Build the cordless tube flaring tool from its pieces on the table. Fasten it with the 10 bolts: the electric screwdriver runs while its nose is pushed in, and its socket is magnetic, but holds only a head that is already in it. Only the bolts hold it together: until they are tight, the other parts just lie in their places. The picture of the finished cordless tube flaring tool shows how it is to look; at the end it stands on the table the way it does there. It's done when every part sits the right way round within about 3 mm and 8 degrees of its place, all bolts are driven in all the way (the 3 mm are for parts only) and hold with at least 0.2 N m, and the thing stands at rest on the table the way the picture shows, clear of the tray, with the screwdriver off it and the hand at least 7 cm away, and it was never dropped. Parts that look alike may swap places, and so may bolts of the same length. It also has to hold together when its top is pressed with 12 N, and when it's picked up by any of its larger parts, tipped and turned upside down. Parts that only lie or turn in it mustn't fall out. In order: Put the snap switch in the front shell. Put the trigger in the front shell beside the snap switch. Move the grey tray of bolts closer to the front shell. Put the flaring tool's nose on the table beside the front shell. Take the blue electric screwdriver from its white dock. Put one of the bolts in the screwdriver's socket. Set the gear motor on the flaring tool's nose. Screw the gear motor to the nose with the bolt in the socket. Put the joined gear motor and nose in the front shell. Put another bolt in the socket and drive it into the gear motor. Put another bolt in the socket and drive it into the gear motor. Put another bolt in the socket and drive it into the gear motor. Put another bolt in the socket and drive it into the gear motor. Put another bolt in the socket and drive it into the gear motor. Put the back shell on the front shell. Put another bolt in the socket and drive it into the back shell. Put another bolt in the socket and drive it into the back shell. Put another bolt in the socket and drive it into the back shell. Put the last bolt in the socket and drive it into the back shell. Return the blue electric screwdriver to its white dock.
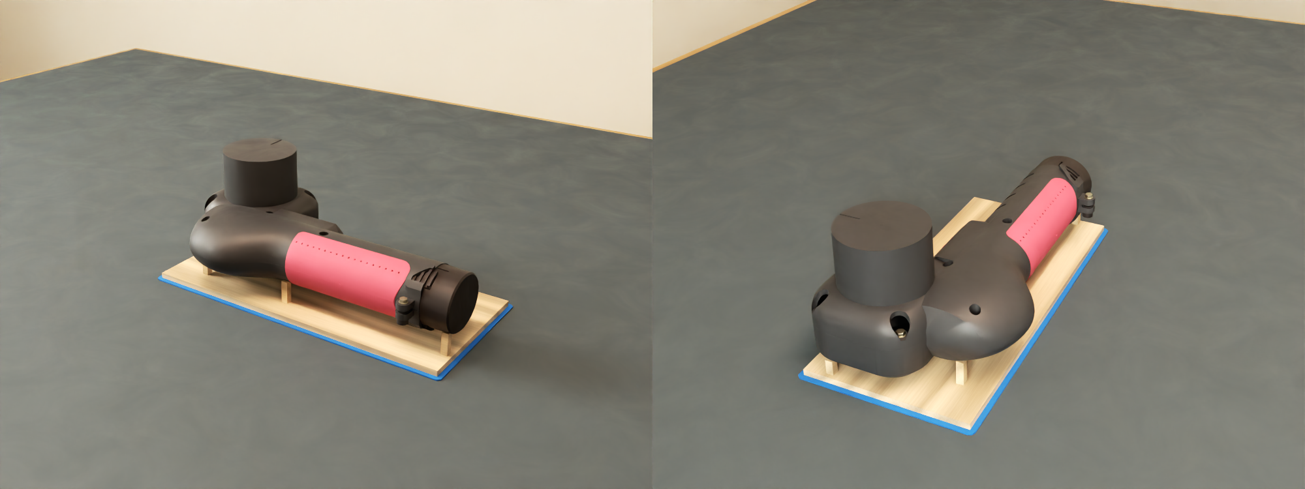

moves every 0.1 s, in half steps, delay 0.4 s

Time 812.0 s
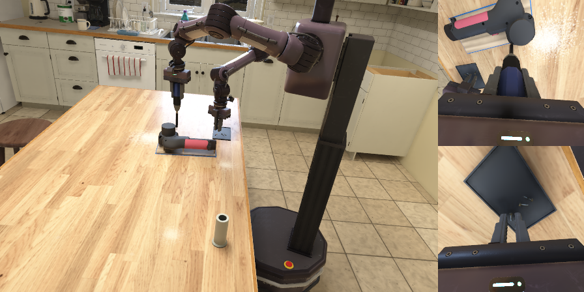C529 R514675607500600499580500440012e562580658 L464624578502600508404500529032e506532515

hold
hold
hold
hold
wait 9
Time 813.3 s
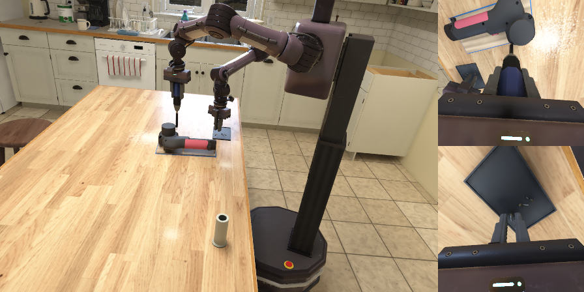C529 R514675607500600499580500440012e562580658 L464624578502600508404500529032e506532515

hold
hold
hold
hold
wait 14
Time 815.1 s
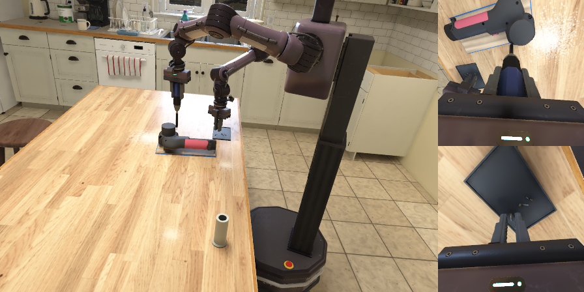C529 R514675607500600499580500440012e562580658 L464624578502600508404500529032e506532515

hold
hold
hold
hold
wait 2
